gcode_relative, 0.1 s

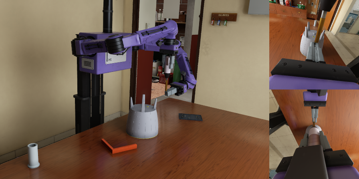R 497 31 358, 0 -1 -100, 100 2 0, 35. L 503 42 196, -17 -97 -19, -98 18 0, 3. Base. Camera 1288 -1297 619, -59 77 -26, 79 62 4

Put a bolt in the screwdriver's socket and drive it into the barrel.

T1 G91 G1 X0.0 Y0.0 Z0.0 A0.0 B0.0 C0.0 S25.6
T2 G91 G1 X-0.5 Y-0.3 Z-0.2 A-2.5 B0.5 C0.2 S5.3
